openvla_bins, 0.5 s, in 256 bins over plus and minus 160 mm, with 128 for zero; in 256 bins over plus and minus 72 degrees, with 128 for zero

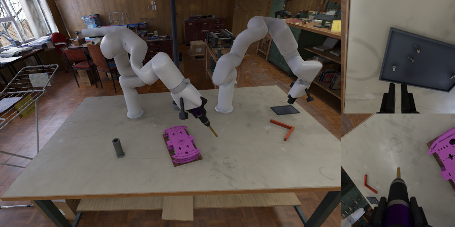R 122 -8 772, 58 63 52, -77 21 60, 31. L 825 -91 1208, -1 71 71, -94 23 -24, 8. Camera 724, -8 -83 -55

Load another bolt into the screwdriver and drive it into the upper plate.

128 128 128 128 128 128 0 131 136 135 128 128 127 26
